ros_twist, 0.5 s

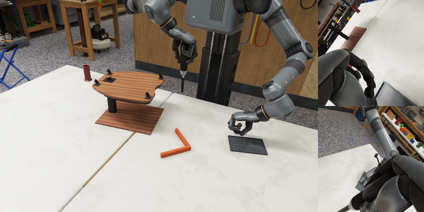R 481 109 1088, -3 5 -100, -55 84 6, 19, tips 17 26 123, 25 63 124, 6 60 124, -14 43 57. L 409 350 800, 21 -11 -97, -12 98 -14, 0, tips 17 -40 107, 24 -51 109, 6 -44 66, -13 -42 59. Base. Camera 1202 561 1406, -66 -53 -54, -63 77 2

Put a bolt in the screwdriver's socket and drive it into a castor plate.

right_twist: {linear: {x: 0.000, y: 0.000, z: 0.000}, angular: {x: 0.00, y: 0.00, z: 0.00}}
right_gripper: {position: 0.004}
right_thumb: {thumb_x: 0.000, thumb_y: 0.000, thumb_z: 0.000}
right_index: {index_x: 0.000, index_y: 0.000, index_z: 0.000}
right_middle: {middle_x: 0.000, middle_y: 0.000, middle_z: 0.000}
right_ring: {ring_x: 0.000, ring_y: 0.000, ring_z: 0.000}
left_twist: {linear: {x: 0.069, y: -0.136, z: 0.050}, angular: {x: -0.47, y: -0.48, z: -0.27}}
left_gripper: {position: 0.000}
left_thumb: {thumb_x: 0.000, thumb_y: 0.000, thumb_z: 0.000}
left_index: {index_x: 0.000, index_y: 0.000, index_z: 0.000}
left_middle: {middle_x: 0.000, middle_y: 0.000, middle_z: 0.000}
left_ring: {ring_x: 0.000, ring_y: 0.000, ring_z: 0.000}
cmd_vel: {linear: {x: 0.000, y: 0.000}, angular: {z: 0.000}}
